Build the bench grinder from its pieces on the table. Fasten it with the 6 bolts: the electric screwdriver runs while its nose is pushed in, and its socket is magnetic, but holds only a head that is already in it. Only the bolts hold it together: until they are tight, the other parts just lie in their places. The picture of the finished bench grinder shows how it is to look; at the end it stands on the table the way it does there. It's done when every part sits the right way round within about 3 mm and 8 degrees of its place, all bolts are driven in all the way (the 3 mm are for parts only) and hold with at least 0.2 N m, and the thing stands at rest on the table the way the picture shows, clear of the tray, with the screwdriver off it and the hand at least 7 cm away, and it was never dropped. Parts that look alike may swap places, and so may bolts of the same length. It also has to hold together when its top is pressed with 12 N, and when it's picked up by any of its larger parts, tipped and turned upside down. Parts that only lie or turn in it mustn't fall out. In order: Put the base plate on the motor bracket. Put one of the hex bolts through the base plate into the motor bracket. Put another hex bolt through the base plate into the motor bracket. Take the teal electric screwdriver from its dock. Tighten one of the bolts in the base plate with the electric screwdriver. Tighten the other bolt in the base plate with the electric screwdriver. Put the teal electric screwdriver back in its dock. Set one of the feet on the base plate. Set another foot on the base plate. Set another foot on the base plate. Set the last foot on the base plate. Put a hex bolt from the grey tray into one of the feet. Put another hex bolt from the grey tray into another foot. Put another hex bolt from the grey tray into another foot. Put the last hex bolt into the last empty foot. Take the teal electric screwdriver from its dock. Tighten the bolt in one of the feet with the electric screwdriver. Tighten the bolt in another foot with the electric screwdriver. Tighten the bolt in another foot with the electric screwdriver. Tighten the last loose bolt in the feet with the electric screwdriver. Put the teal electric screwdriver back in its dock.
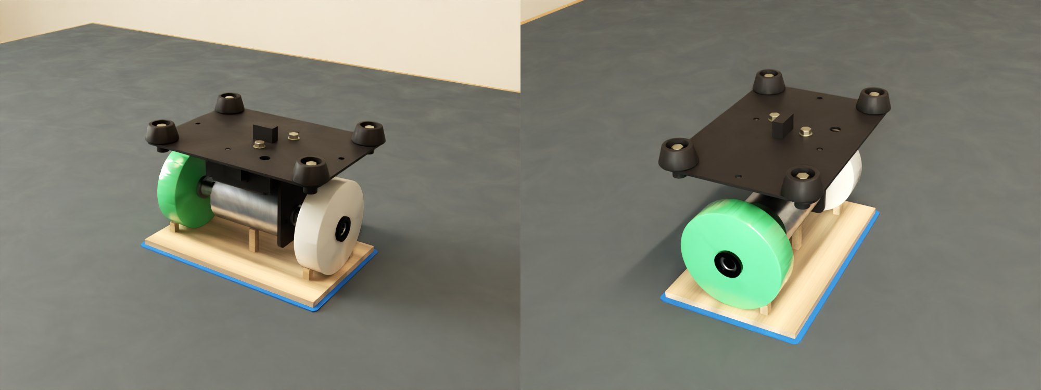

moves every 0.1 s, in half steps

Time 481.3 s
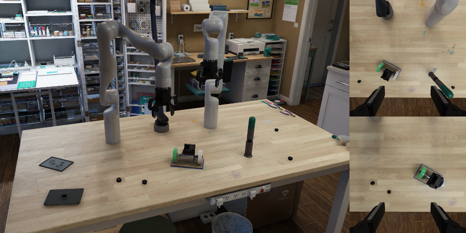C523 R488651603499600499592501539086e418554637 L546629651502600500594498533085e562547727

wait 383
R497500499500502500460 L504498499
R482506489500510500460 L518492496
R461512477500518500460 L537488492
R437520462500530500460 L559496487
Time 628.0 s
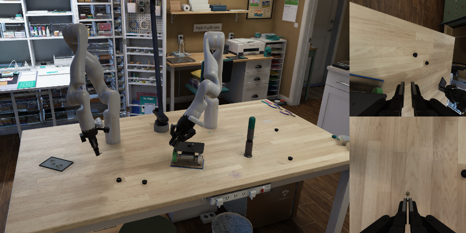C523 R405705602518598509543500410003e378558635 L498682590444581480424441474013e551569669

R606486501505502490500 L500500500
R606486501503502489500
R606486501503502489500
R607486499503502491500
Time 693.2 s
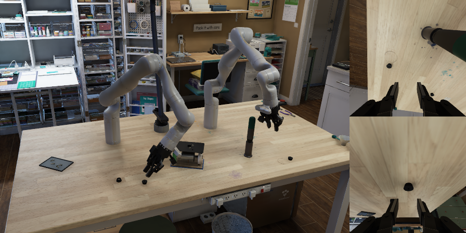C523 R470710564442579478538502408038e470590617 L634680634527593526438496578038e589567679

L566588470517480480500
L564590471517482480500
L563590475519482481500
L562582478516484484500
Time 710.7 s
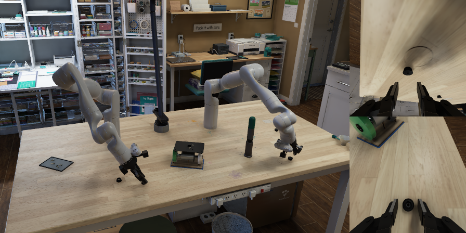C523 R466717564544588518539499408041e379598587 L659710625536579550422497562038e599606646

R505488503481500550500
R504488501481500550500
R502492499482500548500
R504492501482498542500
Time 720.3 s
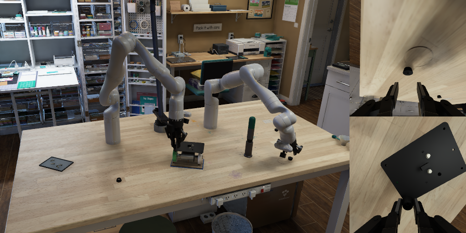C523 R505693604499600499580500440024e440567621 L659710625536578550422497562038e599606646

R501516502
R499518503
R500510500
R500506500
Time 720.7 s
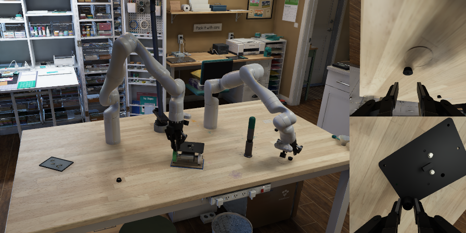C523 R505696604499600499580500440024e441568620 L659710625536578550422497562038e599606646

R500502500
hold
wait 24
L503516503
L505536509
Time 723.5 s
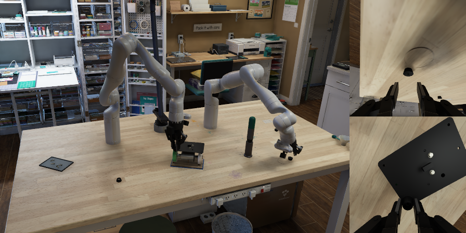C523 R505696604499600499580500440024e441568620 L659712625536579550422497562038e599606646

L506546511
L504538505
L503522501
hold
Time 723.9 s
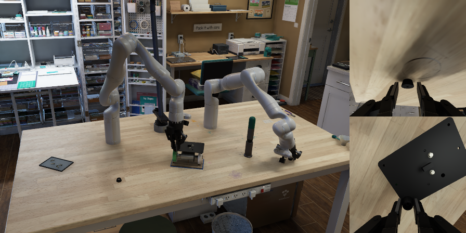C523 R505696604499600499580500440024e441568620 L660719627536578550422496562038e601611644

hold
hold
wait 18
R500502500500500500514 L500500500500500500462
R500502500500500500510
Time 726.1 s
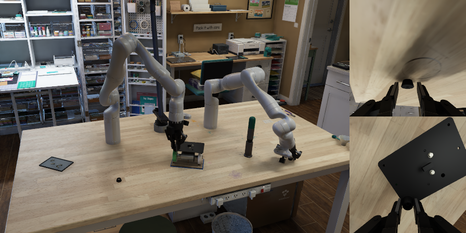C523 R505696604499600499580500440024e441568620 L660719627536578550422497562038e601610644

hold
hold
hold
hold
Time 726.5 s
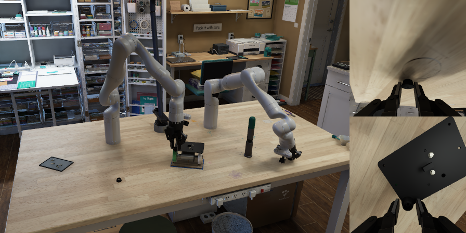C523 R505696604499600499580500440034e441568620 L660719627536578550422497562025e601610644

R500494500 L500500500499500503500
R500476500 L500496500490500508500
R497456499500502500500 L501494502482500514500
R479440488500506500500 L503492501469500523500
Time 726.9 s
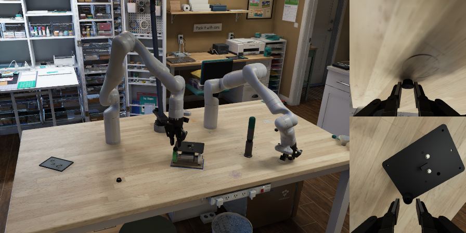C523 R504690604499600499579500439034e439566622 L660718627531585543422496563025e603606648

R454444475500510500507 L503490501461500529500
R431476464500514500500 L505490503456500533500
R418512462502518499500 L501494502455500536500
R412534457502520499500 L501498504455500536500
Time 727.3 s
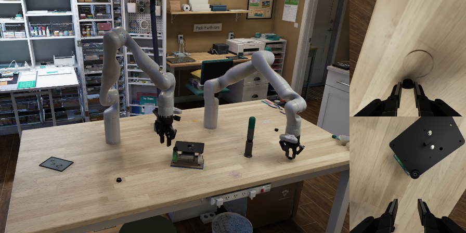C523 R489687596499600499572500431041e429562624 L660717627509598516423497564025e617593667

R412536455500520500500 L503496503455500536500
R412538457500520500500 L505498503455500536500
R412536457500520500500 L505500503455500536500
R412538457500520500500 L503502503453498536500
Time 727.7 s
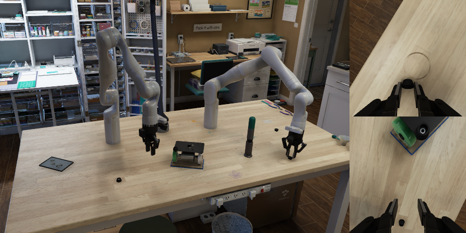C523 R471695587499600500562500421041e421561622 L661717628485598485424498564025e635592691

R414540456500520500500 L503504503455498536500
R411540453500520500500 L504506505456500533500
R411538453500520500500 L503508503461500529500
R410538456500520500500 L503508503469500523500
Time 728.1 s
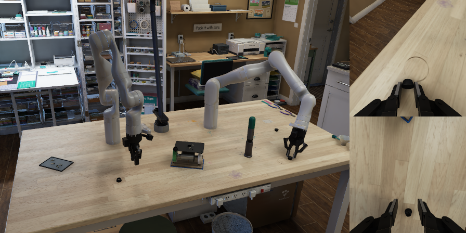C523 R452703577499600500550501413041e413563616 L662719629466585459423500564025e652604714

R414538456500518500500 L500504500480500517500
R424540462500516500500 L500504500490500509500
R439538469498512501500
R457532478498508501500 L500502500
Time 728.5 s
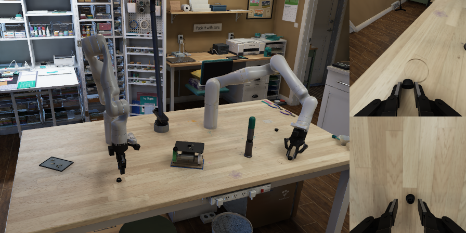C523 R437711570499600500540500409041e407567610 L662719628461579454424500564025e656611720

R474524485
R487512492500502500500
R497502497
hold
hold
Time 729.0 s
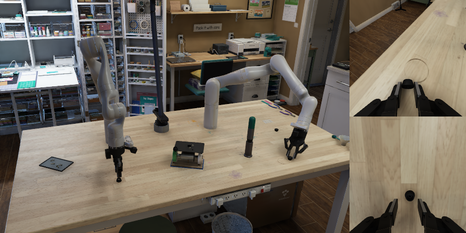C523 R435713568500600500539500408041e405569608 L662719629461580454423500564025e656611720

hold
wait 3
L500502500500500500515
L500502500500500500510
hold
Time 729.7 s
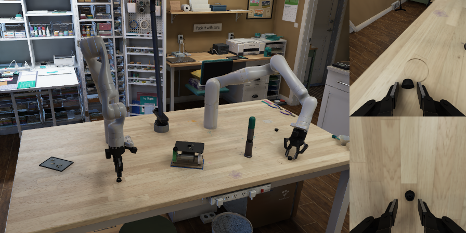C523 R435713568499600500539500408041e405569608 L661719629461580454423500564041e656611721

hold
hold
hold
hold
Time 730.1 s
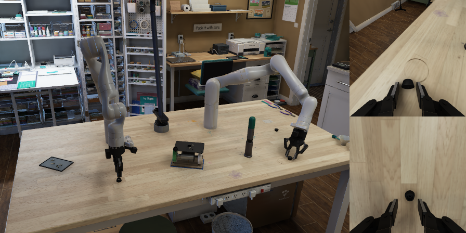C523 R435713568499600500539500408041e405569608 L662719629461580454424500564035e656611720

L500498500506500494500
L499498498515500487500
L496496495527500479500
L497498499536500474500
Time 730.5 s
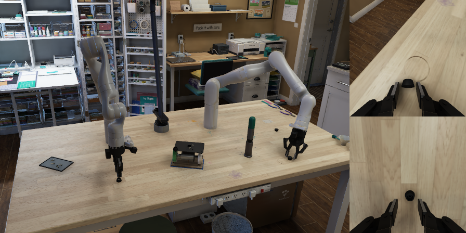C523 R435713568499600500539500408041e405569608 L661719628470589465423500564035e652604713

L497496497541500470500
L499496498544500467500
L496496495543500465500
L496496495543500465500
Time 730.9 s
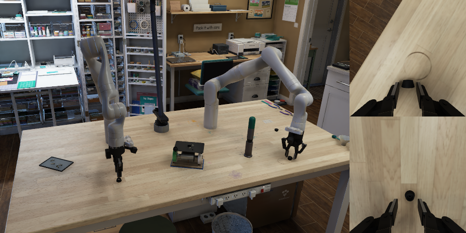C523 R435713568499600500539500408041e405569608 L661718628491599493423498564035e635592690

L494500496545500464500
L492502490545500464500
L492504488542502467500
L495506491541500470500
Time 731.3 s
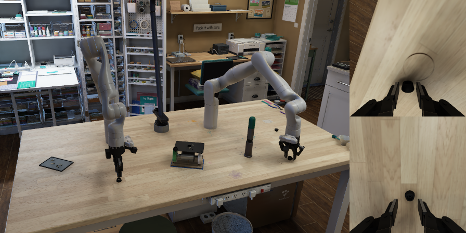C523 R435713568499600500539500408041e405569608 L660719626514597522423497563035e617593667

L496504495532500475500
L494502494522502482500
L500502500513500489500
hold
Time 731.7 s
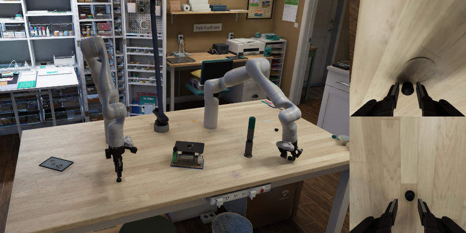C523 R435713568499600500539500408041e405569608 L659719625524591535422497563035e608600655

L500500500
hold
hold
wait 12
L500500500500500500465
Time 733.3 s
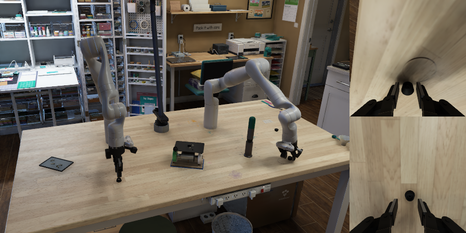C523 R435713568499600500539500408041e405569608 L659719625524590535422497563035e608600654

hold
hold
hold
hold
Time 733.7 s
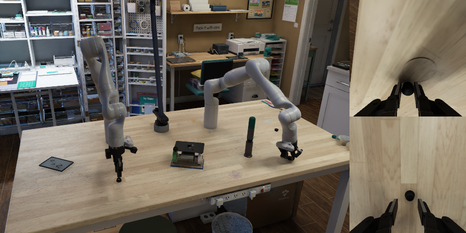C523 R435713568499600500539500408041e405569608 L659719625524590535422497563025e608600654

hold
L500500500495500504500
L500498500486500509500
L501496502476500518500
L501494502468500525500
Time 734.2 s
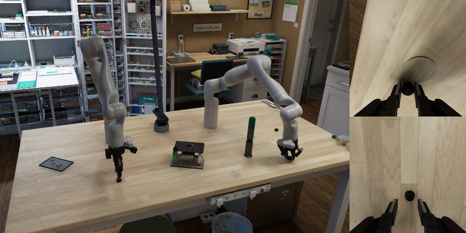C523 R435713568499600500539500408041e405569608 L659719625518595527423497563025e612596660

L503492503462500531500
L503494501456500533500
L505494503454500534500
L506496504455500536500
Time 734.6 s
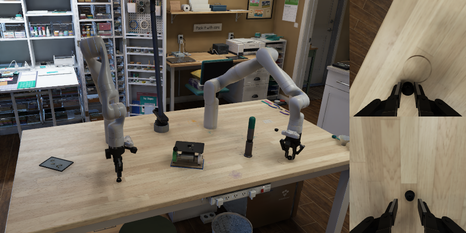C523 R435713568500600500539500408041e405569608 L659718626500600503423498564025e628591681

L506496504455500536500
L506498506455498536500
L504502507455498536500
L506502504455500536500
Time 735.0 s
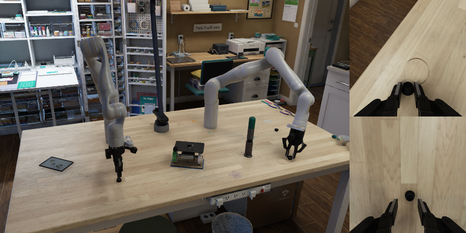C523 R435713568499600500539500408041e405569608 L660718627473591469423499564025e646598706

L504506505455500536500
L504506505458500533500
L504506505464500526500
L503506503475500519500
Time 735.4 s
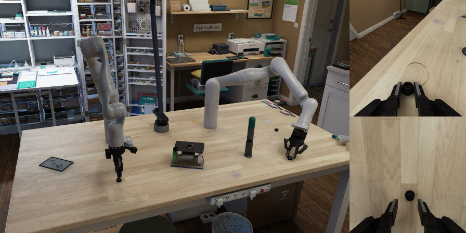C523 R435713568499600500539500408041e405569608 L661719628455571446423501564025e659618726

L501504502485500513500
L500502500
hold
hold
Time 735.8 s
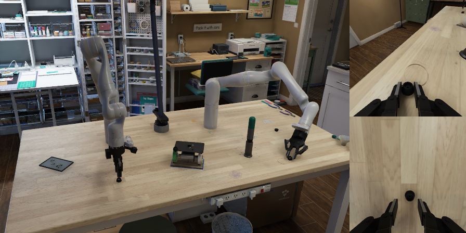C523 R435713568499600500539500408041e405569608 L661719628451565441423501564025e661625730

hold
hold
hold
hold
hold
L500500500500500500515
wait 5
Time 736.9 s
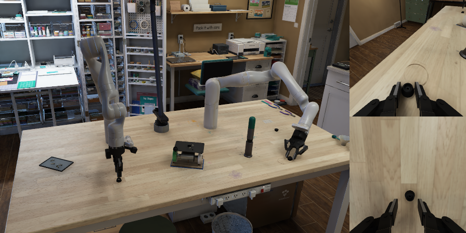C523 R435713568499600500539500408041e405569608 L661719628451565441423501564039e661625730

hold
hold
L501498502503500497500
L501496502511500490500
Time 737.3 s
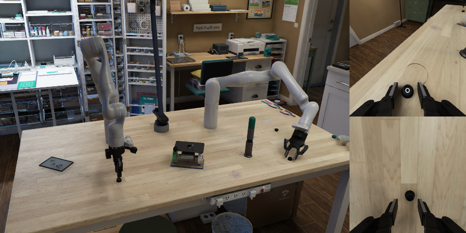C523 R435713568499600500539500408041e405569608 L661719628452567442423501564040e661624729

L501492502522500482500
L500490500532500475500
L501490502539500471500
L499488498542500467500
